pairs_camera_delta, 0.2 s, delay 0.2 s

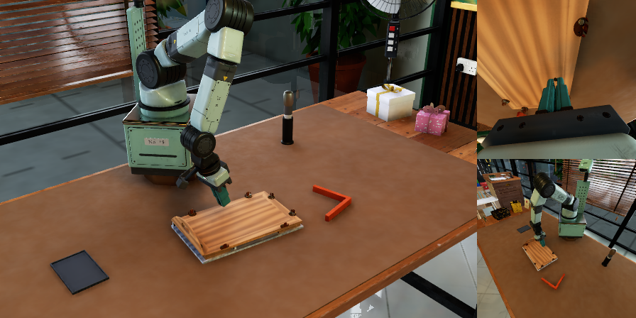R -43 117 1576, 28 74 61, -64 -33 69, 6. Camera 875, -2 -89 -45

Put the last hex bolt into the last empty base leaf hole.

position x=-8 y=+0 z=-1 rotation rx=-4.6 ry=+9.9 rz=+14.2 grip=-2
